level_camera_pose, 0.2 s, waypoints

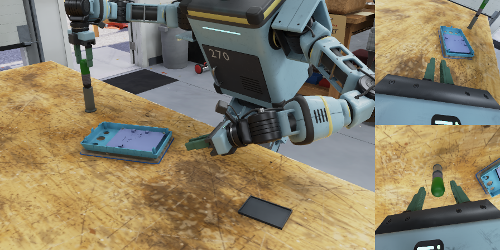R -400 395 1380, -1 100 -1, 74 0 -67, 62. L 9 472 860, -82 42 39, 43 0 90, 13. Base. Camera 597, 0 44 90, 100 1 0
R400599595499600499574500433062 L502618465418542539543500590013 B500500500

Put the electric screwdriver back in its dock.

R400590595499600500574500433062
